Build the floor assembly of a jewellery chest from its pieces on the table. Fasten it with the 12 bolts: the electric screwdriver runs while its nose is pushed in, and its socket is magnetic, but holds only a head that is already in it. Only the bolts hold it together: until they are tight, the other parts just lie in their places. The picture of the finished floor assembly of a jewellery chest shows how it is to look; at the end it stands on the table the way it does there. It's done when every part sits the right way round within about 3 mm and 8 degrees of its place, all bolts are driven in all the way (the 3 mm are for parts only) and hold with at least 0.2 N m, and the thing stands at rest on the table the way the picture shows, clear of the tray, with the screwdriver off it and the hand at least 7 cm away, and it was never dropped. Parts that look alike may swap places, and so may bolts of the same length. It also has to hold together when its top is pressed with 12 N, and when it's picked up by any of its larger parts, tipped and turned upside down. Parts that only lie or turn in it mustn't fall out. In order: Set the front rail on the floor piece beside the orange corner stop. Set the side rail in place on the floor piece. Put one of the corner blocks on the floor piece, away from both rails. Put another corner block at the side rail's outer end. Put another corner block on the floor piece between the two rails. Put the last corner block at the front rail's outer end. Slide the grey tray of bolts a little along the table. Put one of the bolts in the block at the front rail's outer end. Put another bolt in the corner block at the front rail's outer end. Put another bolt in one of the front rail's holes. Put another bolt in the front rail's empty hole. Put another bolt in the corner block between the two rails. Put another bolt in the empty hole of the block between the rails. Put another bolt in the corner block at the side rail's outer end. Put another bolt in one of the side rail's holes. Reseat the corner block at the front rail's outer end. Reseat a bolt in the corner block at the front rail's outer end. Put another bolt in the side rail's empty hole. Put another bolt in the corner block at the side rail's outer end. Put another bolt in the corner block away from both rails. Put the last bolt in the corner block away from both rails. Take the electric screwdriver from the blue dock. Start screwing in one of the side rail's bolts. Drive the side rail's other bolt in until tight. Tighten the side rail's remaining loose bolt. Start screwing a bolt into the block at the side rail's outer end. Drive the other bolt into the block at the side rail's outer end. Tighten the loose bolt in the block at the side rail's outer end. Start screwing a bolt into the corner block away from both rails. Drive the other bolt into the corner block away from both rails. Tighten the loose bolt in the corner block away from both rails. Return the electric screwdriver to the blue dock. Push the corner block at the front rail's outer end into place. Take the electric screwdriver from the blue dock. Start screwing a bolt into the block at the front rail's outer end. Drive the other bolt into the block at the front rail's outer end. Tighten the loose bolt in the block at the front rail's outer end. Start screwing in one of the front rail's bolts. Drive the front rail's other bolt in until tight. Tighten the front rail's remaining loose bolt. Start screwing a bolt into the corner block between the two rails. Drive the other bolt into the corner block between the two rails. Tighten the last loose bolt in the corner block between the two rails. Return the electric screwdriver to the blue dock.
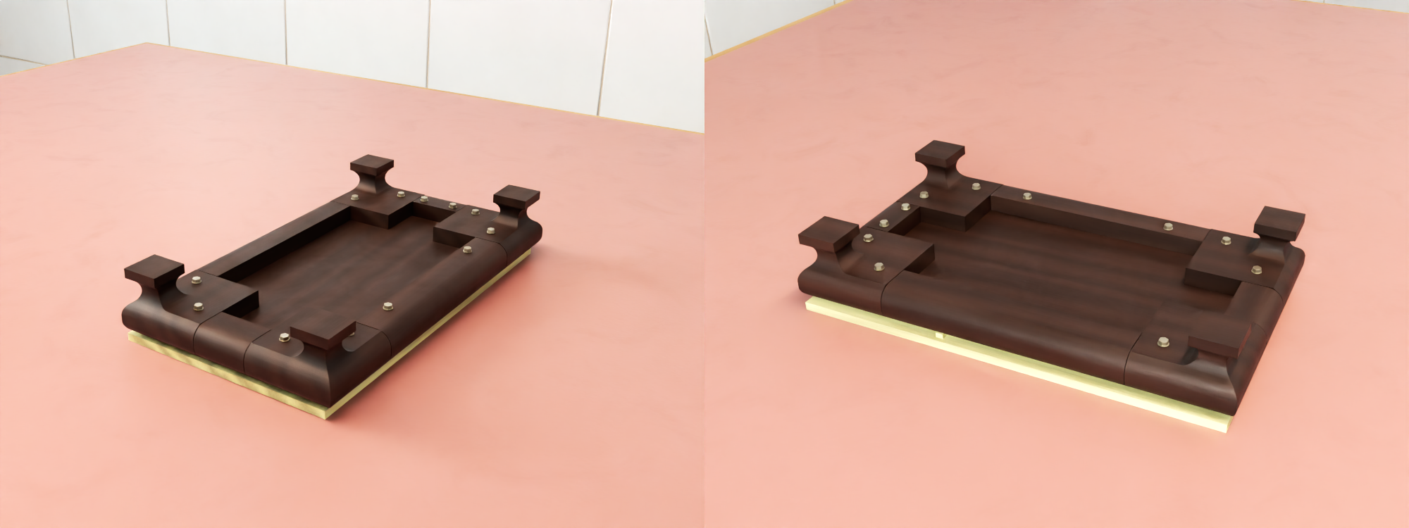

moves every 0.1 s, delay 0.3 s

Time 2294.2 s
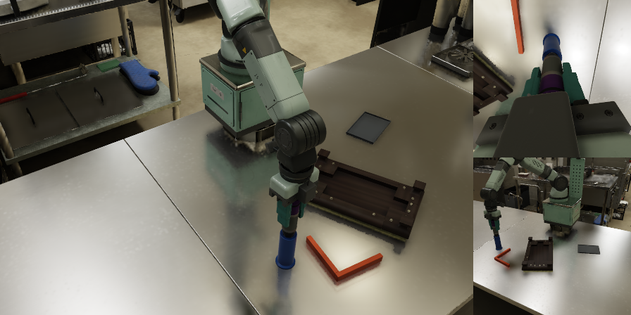C540 R530680412500600498423499436033e496574470

hold
R500500501501500500525
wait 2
R500500500
hold
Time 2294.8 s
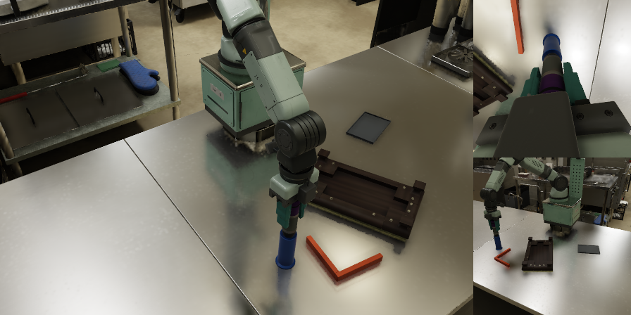C540 R530680412500600499423499436057e496575470

R500497500e496500500
R500493500500500500504
R500486500
R500478500500500500509
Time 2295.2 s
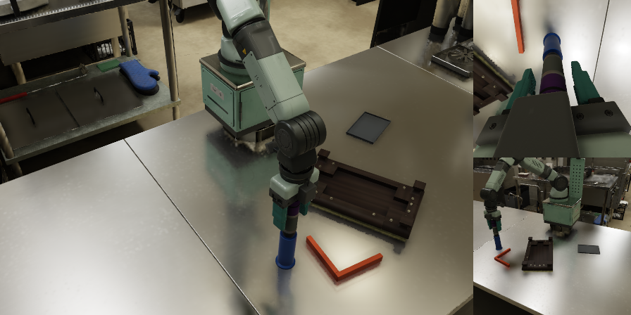C540 R530680412500600499423499436058e496575470

R500471500
R499467500500500500504
R499464502
R499464506500500500505
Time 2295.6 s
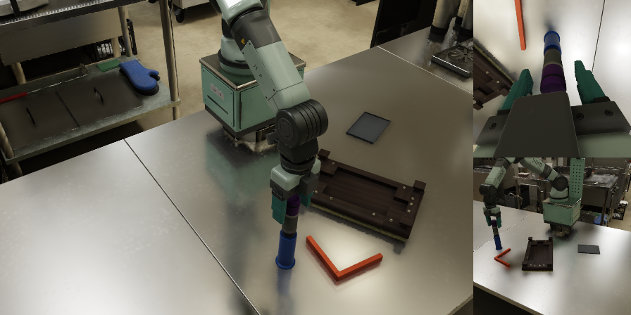C540 R530671412500600499423499436067e495570473

R499464510
R498464514500500500503
R498467515e495481520
R498471515
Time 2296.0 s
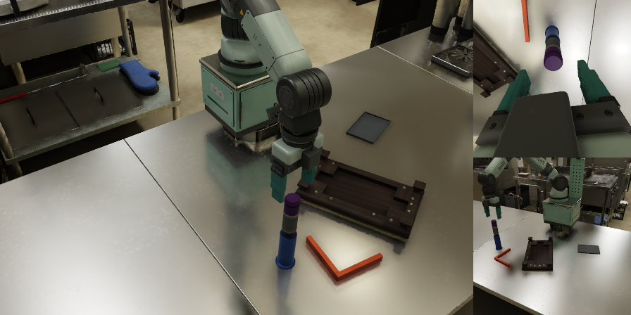C540 R529653415500600499423499436079e495561480

R498479512
R498485508
R499493504
R500498502501500500504
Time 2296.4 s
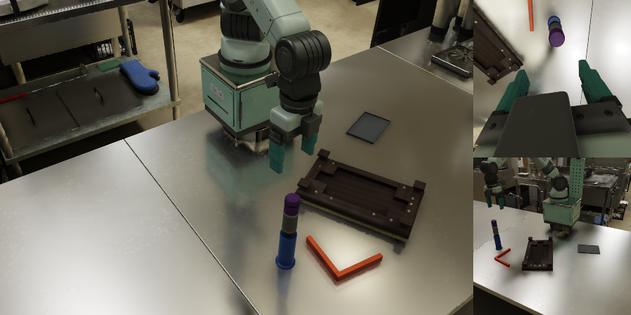C540 R528642421500600498423499436079e493554489

hold
R500500500500500500500
R500500500500500500497
hold
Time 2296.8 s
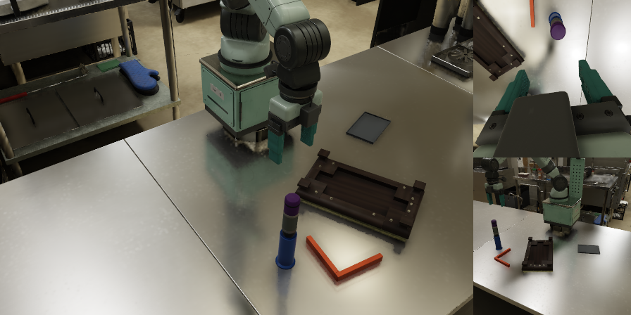C540 R528640422500600499423500436083e493553490

hold
hold
hold
hold
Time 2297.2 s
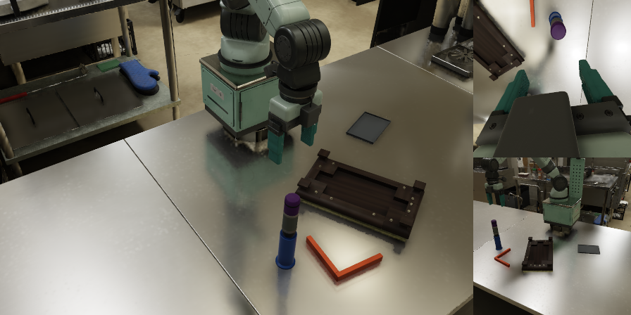C540 R528640422500600499423500436080e493553490

hold
hold
hold
hold
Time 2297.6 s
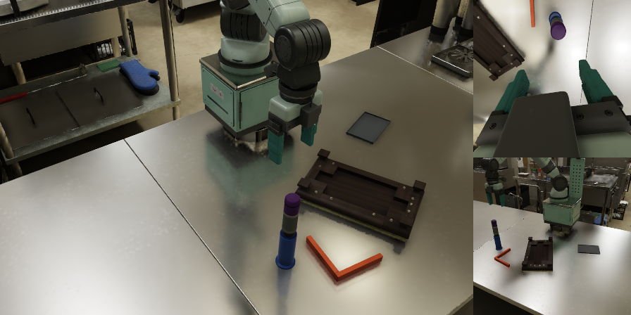C540 R528640422500600499423500436080e493553490

hold
hold
hold
hold
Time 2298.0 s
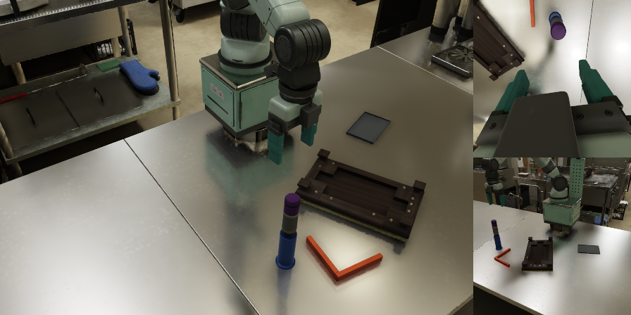C540 R528640422500600499423500436080e493553490

done
